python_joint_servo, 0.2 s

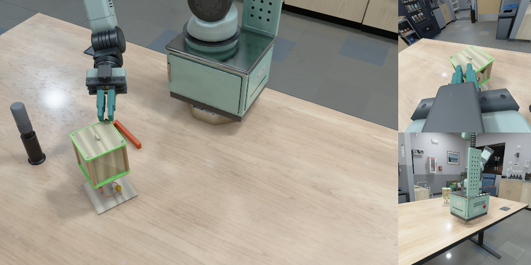R joints 75 53 35 140 -75 -46 -14, 394 -110 218, 80 52 -30, 54 -84 0, 12. Camera 950 440 893, -63 -34 -70, -48 88 1
arm.servo_j([1.308, 0.930, 0.614, 2.449, -1.317, -0.810, -0.249])
arm.gripper.move(0.012)

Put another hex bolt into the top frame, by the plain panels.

arm.servo_j([1.326, 0.914, 0.615, 2.455, -1.341, -0.811, -0.228])
